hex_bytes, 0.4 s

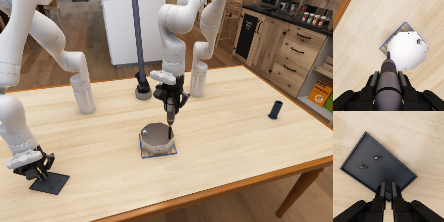R -449 639 436, 0 100 0, -87 0 -49, 8. L 28 440 598, 0 100 -1, -82 0 57, 32. Camera 1438, 1 61 79, 100 -2 0

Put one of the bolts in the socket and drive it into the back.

800800800800800800E4F7FA80A7D9800800800BCB
